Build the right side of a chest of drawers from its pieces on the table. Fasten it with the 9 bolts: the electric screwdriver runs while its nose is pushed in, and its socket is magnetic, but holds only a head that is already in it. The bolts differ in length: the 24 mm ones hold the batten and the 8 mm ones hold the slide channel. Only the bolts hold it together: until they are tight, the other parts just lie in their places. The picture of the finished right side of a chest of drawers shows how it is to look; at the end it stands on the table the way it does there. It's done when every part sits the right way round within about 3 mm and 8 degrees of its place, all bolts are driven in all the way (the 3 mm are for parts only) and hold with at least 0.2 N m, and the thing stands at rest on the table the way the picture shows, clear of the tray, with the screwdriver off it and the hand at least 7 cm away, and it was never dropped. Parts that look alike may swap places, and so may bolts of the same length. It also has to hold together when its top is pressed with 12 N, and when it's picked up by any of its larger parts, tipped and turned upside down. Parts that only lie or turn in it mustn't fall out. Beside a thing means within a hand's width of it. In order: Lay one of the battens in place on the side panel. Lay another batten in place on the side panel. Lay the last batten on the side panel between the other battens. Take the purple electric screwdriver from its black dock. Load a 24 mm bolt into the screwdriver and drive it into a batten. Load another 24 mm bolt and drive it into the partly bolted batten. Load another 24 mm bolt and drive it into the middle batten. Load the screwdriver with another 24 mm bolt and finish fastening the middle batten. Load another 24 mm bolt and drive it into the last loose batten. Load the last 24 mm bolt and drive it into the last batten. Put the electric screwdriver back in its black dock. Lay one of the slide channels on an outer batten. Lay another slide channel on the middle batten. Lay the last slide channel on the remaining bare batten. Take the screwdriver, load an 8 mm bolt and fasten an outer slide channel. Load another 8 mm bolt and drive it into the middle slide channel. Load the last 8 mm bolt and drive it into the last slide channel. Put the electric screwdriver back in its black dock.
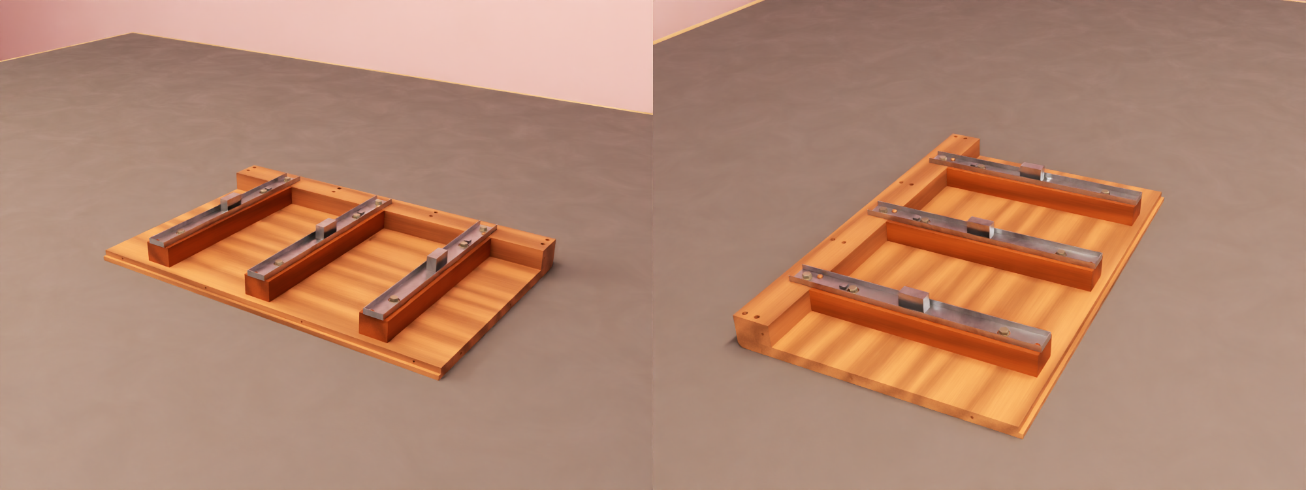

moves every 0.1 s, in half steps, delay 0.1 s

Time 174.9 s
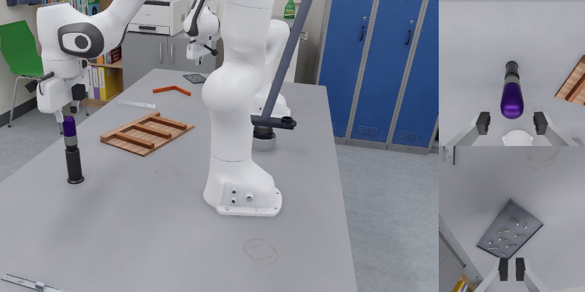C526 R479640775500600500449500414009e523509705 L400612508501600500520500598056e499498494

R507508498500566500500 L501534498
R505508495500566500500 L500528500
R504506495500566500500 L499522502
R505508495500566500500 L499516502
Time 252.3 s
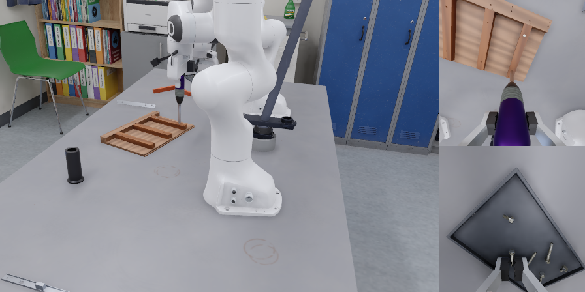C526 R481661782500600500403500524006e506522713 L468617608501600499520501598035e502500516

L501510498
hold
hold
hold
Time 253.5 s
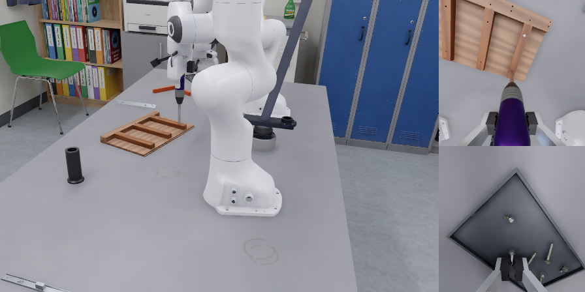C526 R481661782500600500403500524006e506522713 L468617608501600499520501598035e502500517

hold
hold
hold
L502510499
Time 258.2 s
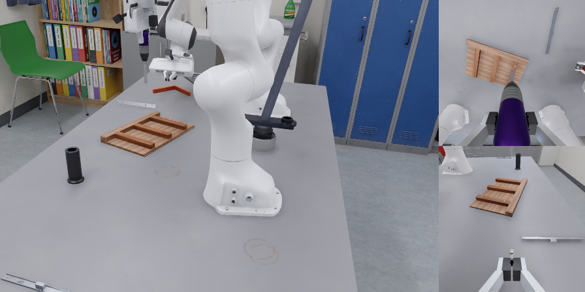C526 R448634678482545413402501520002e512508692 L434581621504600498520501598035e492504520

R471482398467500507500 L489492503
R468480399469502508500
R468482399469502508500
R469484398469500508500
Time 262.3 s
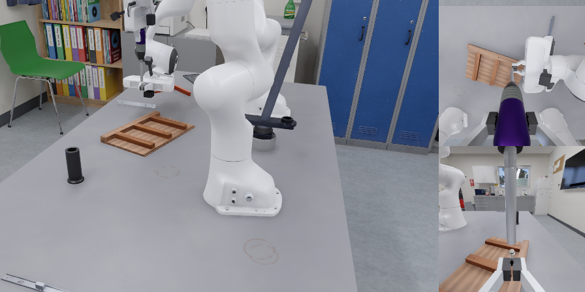C526 R431626621480495402402500520002e492521688 L432581621501600499520501598035e491504520

L499508498
L501510498
L502510499
L502512499
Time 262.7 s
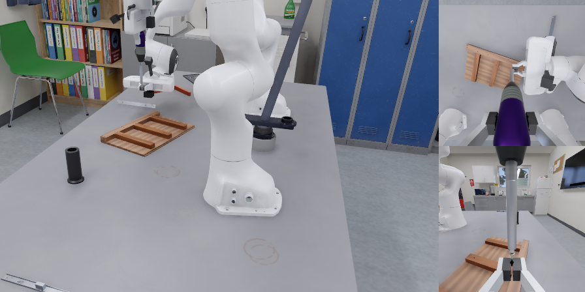C526 R431626621480495402402500520002e492521688 L431583620501600500520500598035e491504520

L502512501
L501510502
L503510503
R498496499501500498500
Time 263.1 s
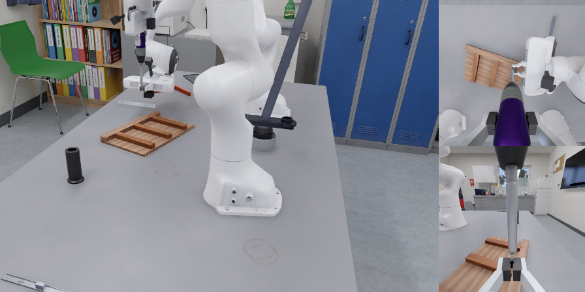C526 R431626621480495402402500520002e492521688 L431584621501600500519500598035e491504520

R500498500507500498500 L502506501
R499498502515500498500 L501504498
R499498502518500497500 L499506496
R499498502518500497500 L499508498
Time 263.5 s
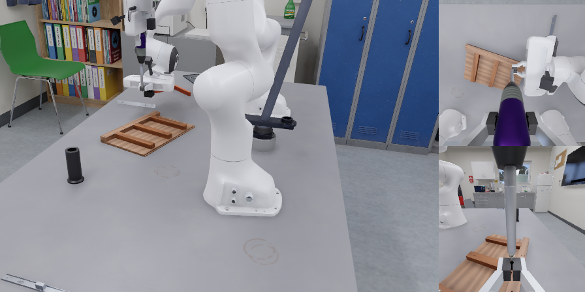C526 R431626621480503402402500520002e495518685 L432584621501600500520500598035e491504520

L501512498
L502514501
R500498500500500500500 L502514501
L502512501
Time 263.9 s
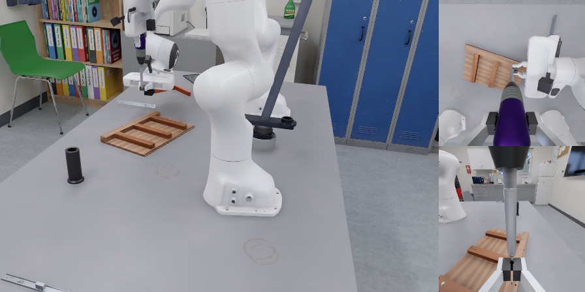C526 R431627621480509402402500520002e496516684 L431585621501600500519500598035e491504521

R498494499491500502500 L503510503
R501494498484500504500
R501496498480500505500 L501504502
R500496500482500503500 L500498500
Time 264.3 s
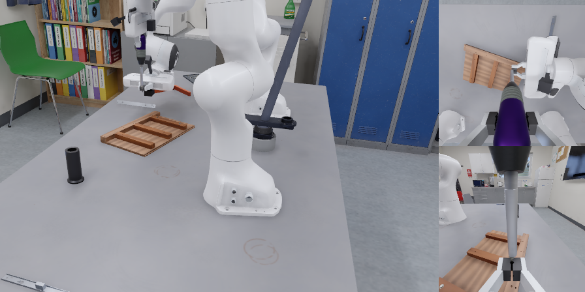C526 R431626621480504402402500520002e495518685 L432585621501600500519500598035e491504521

R499498502489500501500
hold
R500500500498500499500
hold
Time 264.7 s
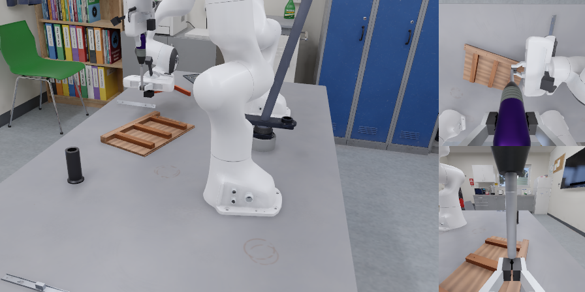C526 R431626621480496402402500520002e493521688 L432585622501600500520500598035e490504521

hold
R500498500
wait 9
R500498500500500500514
hold
hold
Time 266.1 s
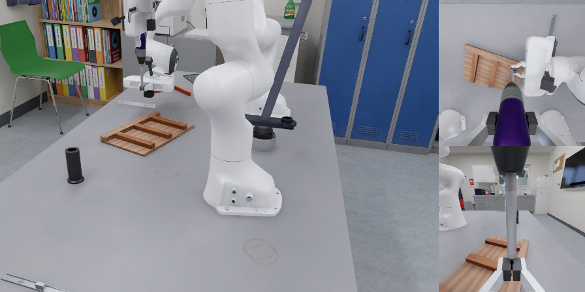C526 R431626621480496402402500520005e492521688 L432585621501600500520500598035e490504521

hold
hold
R502502507
R504502516
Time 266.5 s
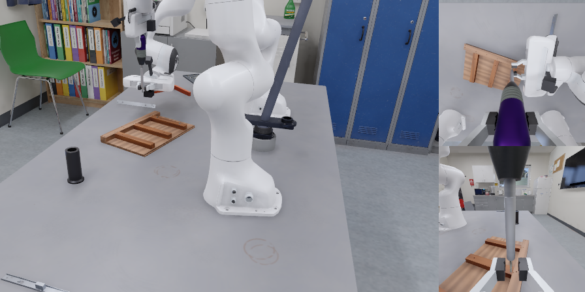C526 R431626621480496402402500520016e493521688 L432585621501600499520501598035e490504521

R506502531501500502500
R507502541503500505503
R510504559509500511500 L500502494
R517506573518500518500 L500508485
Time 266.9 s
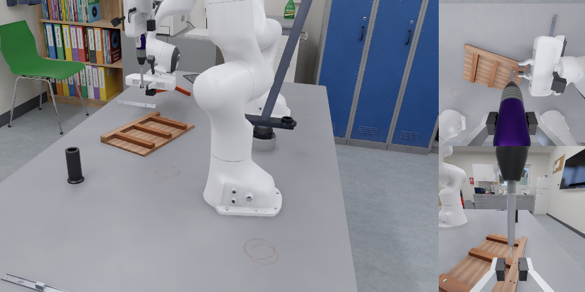C526 R432626628480497402402498520016e494520690 L432585621501600499520500598035e490504521

R521508587526500526500 L499516473
R526512597532498532500 L500524463
R529512602537494538500 L502534451
R528514606540490541500 L504540443
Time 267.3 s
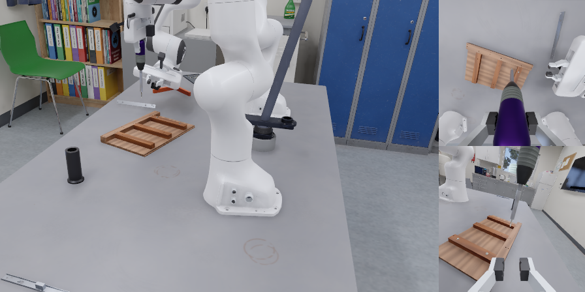C526 R437628647479513403405474517019e500515691 L432590615501600500520500598035e492503519

R524512605542486543500 L504546443
R522512606542484541500 L502546449
R522508606544482542500 L501544459498500499500
R521504608545480540500 L503542468
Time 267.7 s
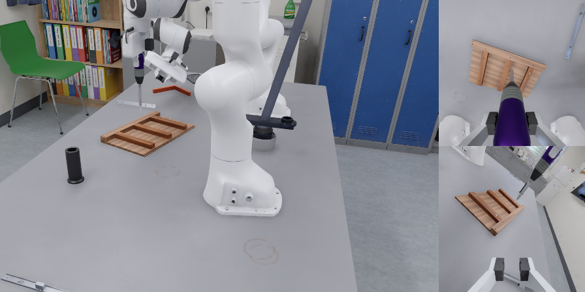C526 R443631672481538410420441491019e510509692 L432601603501600499520500598035e495501514

R522502606543476537500 L504536480
R520504605542472537500 L501530490
R522504606542470535500 L501520498
R521502608543468533500 L502514499
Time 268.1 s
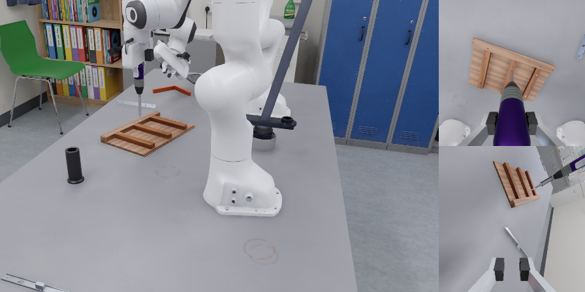C526 R448631695484560421444429458019e516506692 L433608600502600499520501598035e494501515

R521500608541466530500 L502504501
R521502608542464529500
R523500608540462526500
R525500609539458524500
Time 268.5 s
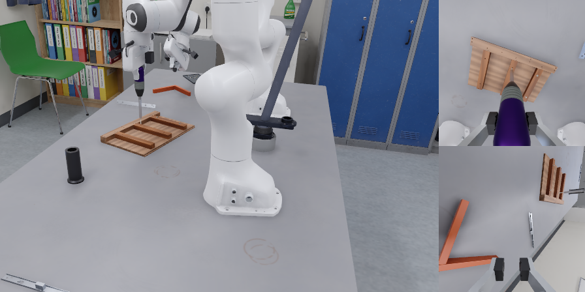C526 R453631715487576436470435430019e519505693 L433609600501600499520501598035e494501515

R527504610540456522500
R529508604540456520500
R529516604539456517500
R526520607538454513500
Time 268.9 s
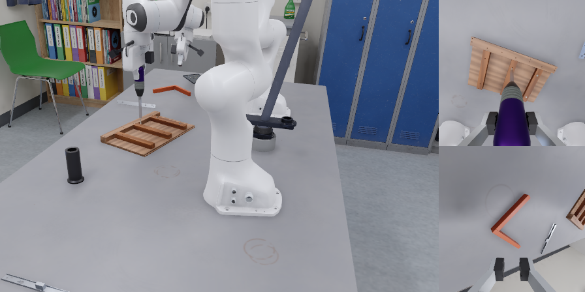C526 R459632737491589456505456410019e521505695 L433609600501600499520501598035e494501515

R521526608537452510500
R517530607535452508500
R519540601534454504500
R519546593532456503500
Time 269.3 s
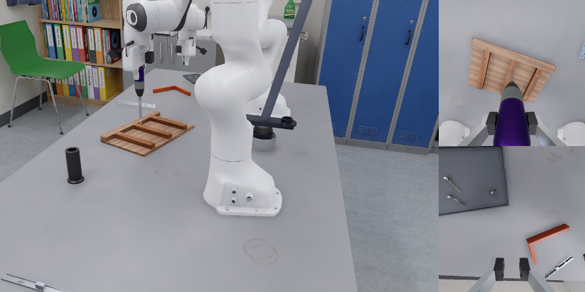C526 R464638760496597478540481410019e519508700 L433609600501600499520501598035e494501515

R517548580529462502500
R514548568525468499500
R509544550519476499500
R507540535513484499500
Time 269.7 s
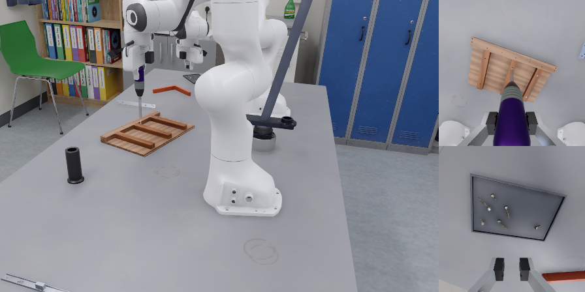C526 R467648776500600496563497422019e513514708 L433609600501600499520501598035e494501515

R505528520507490498500
R504520507504496499500
hold
R500504500
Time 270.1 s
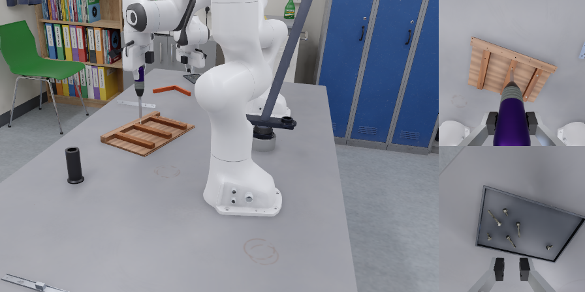C526 R468653779500600500568500426019e511519712 L433609600501600499520501598035e494501515

hold
hold
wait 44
L499500502
R502506501 L499504504
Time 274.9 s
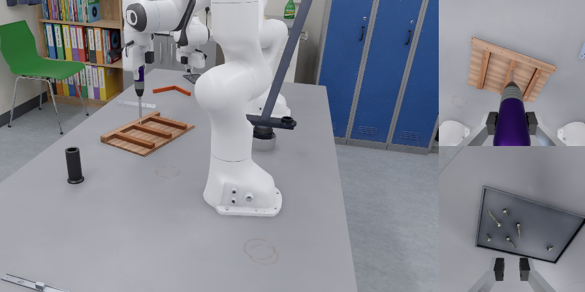C526 R468653779500600500567500426019e510519712 L433609600501600499520501598035e494501515

R502510501 L497510503
R504516499 L498510501
R502518501 L500508500
R502522501 L500506500
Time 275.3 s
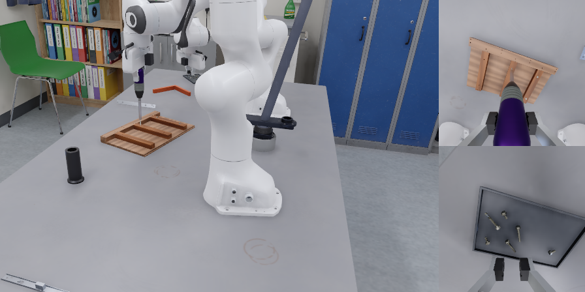C526 R469656779500600500567500426019e510520713 L432611600501600499520501598035e492502516

R498520501500502500500 L500508500
R498516499 L500512500
R499512498 L500512500
R501508498
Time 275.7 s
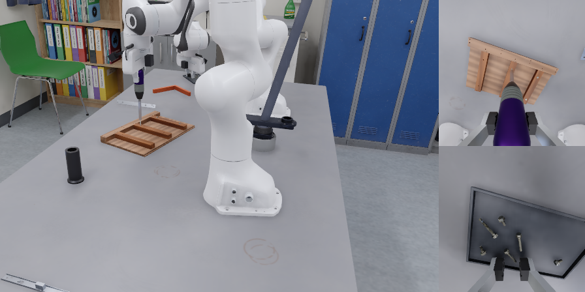C526 R469659780500600500567500426019e508523715 L432612600502600499520501598035e492502516

L500502500
R500502500
hold
hold
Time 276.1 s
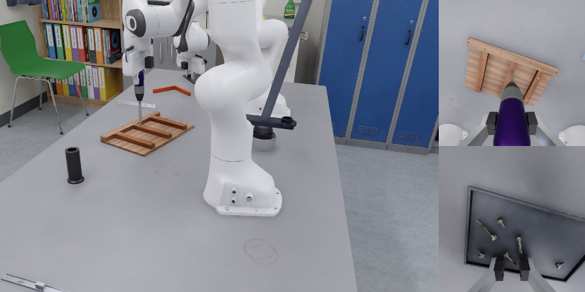C526 R469660779500600500567500426019e508523716 L432613600502600499520501598035e491503517

hold
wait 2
L500504500
L500510500
L500512500
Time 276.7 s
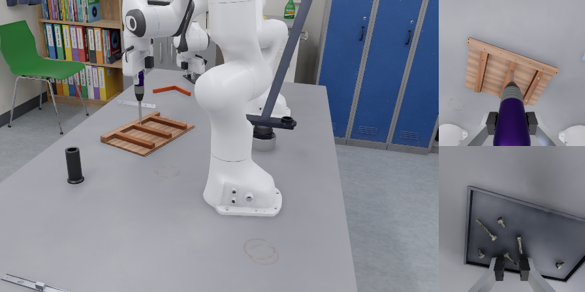C526 R469660779500600500567500426019e508523716 L432613600502600499520501598035e491503517

L500510500
L500506500
L500508500
hold
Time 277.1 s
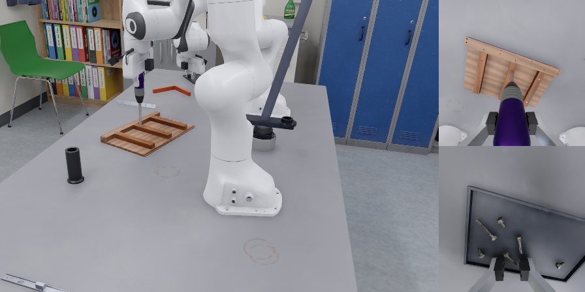C526 R469660779500600500567500426019e508523716 L432615600502600499520501598035e490503518

L500508500
L501508498
hold
L501508498
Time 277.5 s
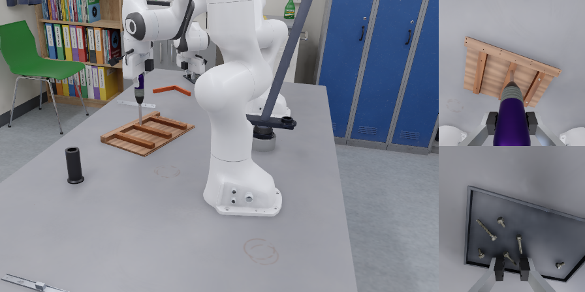C526 R469660779500600500567500426019e508523716 L432616601502600499520501598035e490503518

L500510500
hold
hold
L501510498
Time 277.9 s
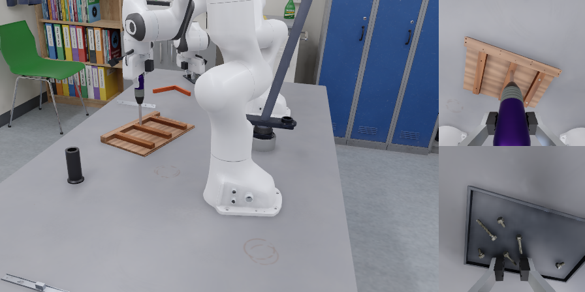C526 R469660779500600500567500426019e508523716 L432616601502600498520501598035e490503518

hold
hold
hold
hold
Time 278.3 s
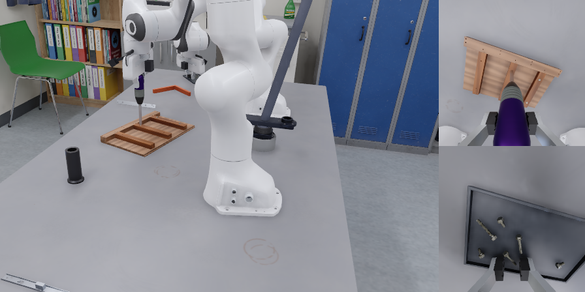C526 R469660779500600500567500426019e508523716 L432616600502600499520501598035e490503518

hold
L500510500
hold
hold
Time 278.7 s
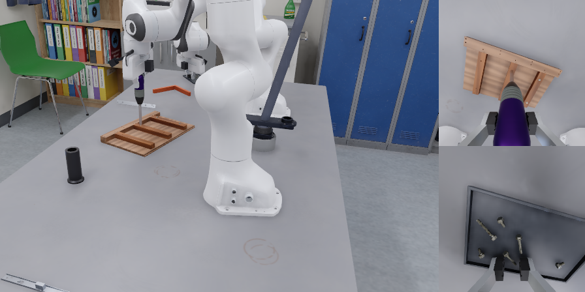C526 R469660779500600500567500426019e508523716 L432617601502600498520501598035e489504518

hold
L501510498
hold
hold
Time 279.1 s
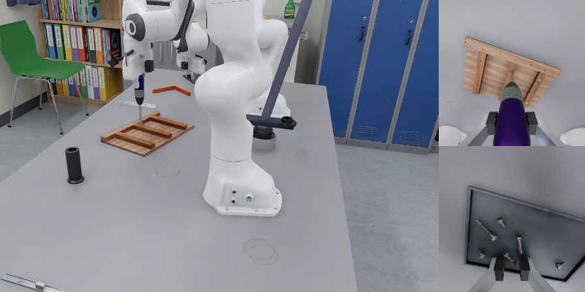C526 R469660779500600500567500426019e508523716 L432617601502600498520501598035e489504518

hold
hold
hold
hold
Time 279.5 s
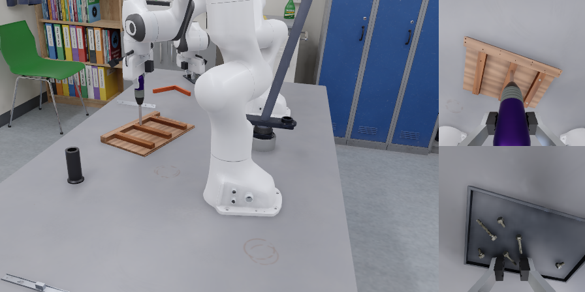C526 R469660779500600500567500426019e508523716 L432617601502600498520501598035e489504518

L501510498
hold
hold
hold
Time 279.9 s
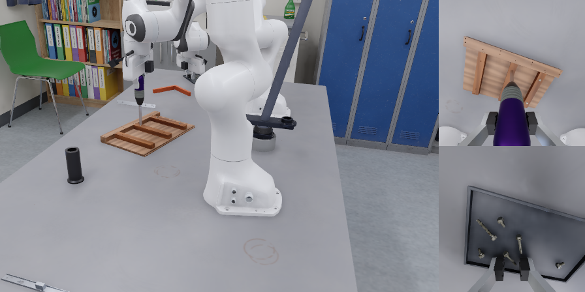C526 R469660779500600500567500426019e508523716 L432617600502600499520501598035e489504518

hold
hold
L500510500
hold
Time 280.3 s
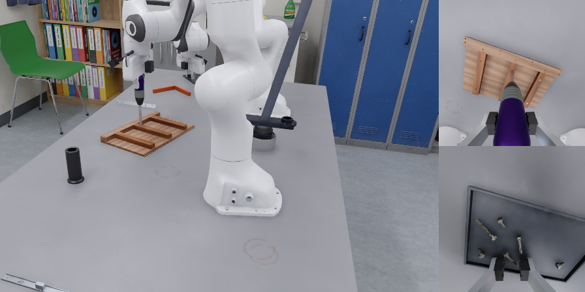C526 R469660779500600500567500426019e508523716 L432617600502600499520501598035e489504518

hold
hold
hold
L501510498
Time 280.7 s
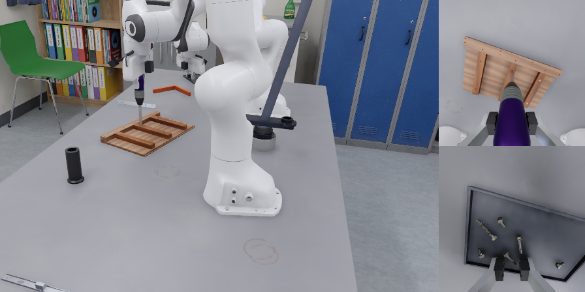C526 R469660779500600500567500426019e508523716 L432617601502600498520501598035e489504518

hold
hold
hold
hold
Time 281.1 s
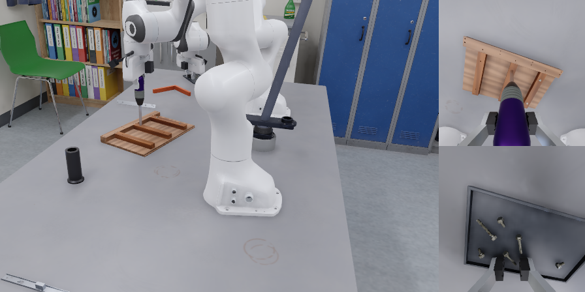C526 R469660779500600500567500426019e508523716 L432618600502600498520501598035e489504518

L500510500
hold
L501510498
L501510498
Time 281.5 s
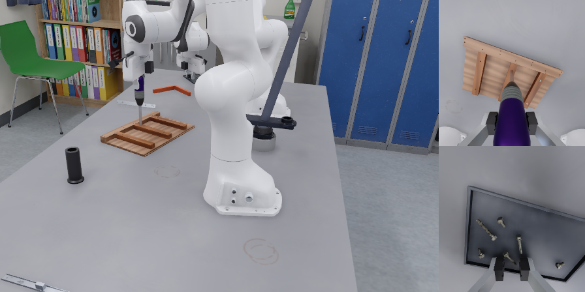C526 R469660779500600500567500426019e508523716 L432618601502600498520501598035e489504519

hold
hold
hold
hold
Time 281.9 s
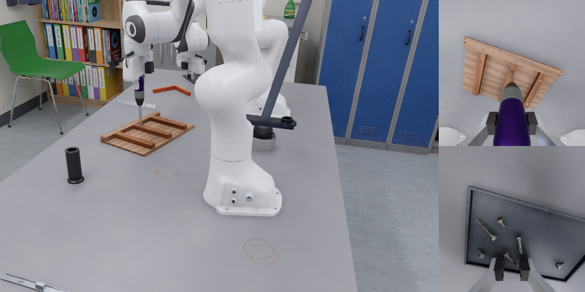C526 R469660779500600500567500426019e508523716 L432618600502600499520501598035e489504519

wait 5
R500500500500500500495
hold
hold
R500500500500500500496
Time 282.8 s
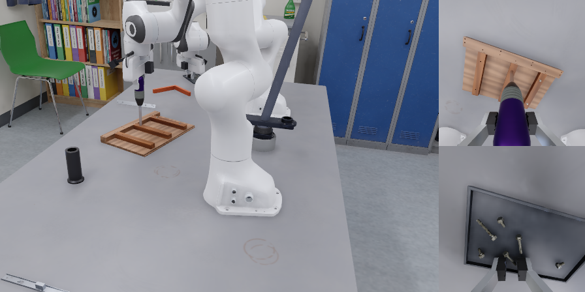C526 R469660779500600500567500426014e508523716 L432618600502600498520501598035e489504519

hold
R500500500500500500497
hold
R500500500500500500497
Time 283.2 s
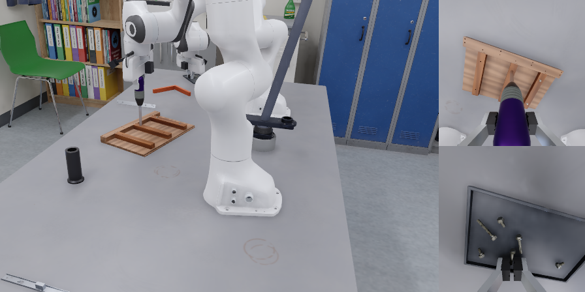C526 R469660779500600500567500426004e508523716 L432618600502600498520501598035e489504519

hold
hold
R501498498 L500506500
R501492498 L500500500
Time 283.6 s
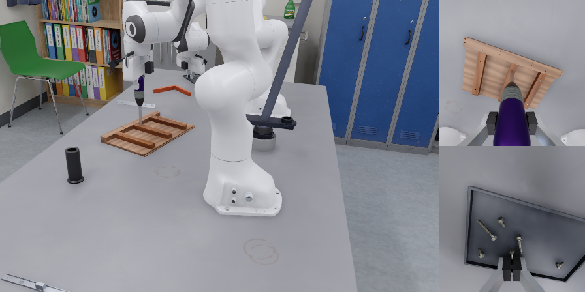C526 R469660779500600500567500426002e508523716 L432618600502600498520501598035e489504519

R501480498500500500505 L500496506496500499500
R499470496498502499500 L499498518487500501500
R498462487496506501500 L498502529481500501500
R494460471491514502500 L499504531479500500500
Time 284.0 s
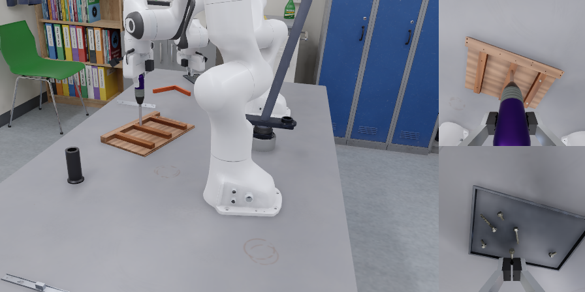C526 R469656778500600499566500425002e510521714 L432617603502600491520508598035e488505520

R486460454485522502500 L499504531479500500500
R481466436477530500500 L499506531479500500500
R480474417473538499500 L499506531479502500500
R478482402468544497500 L499506531479502500500
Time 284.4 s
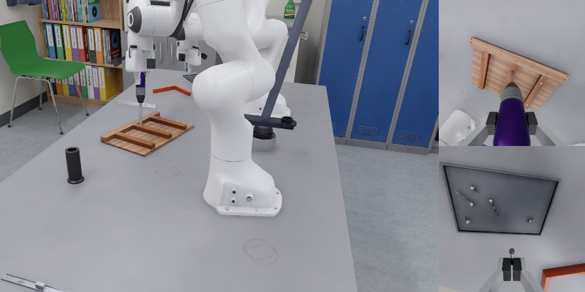C526 R466648767498599488551491414002e513515708 L432618610502596474519525595035e482510529

R474482395464548496500 L499500525483500501500
R471480392463548492500 L500490515
R471478392463548490500 L498480506
R475484389462546487500 L499474502
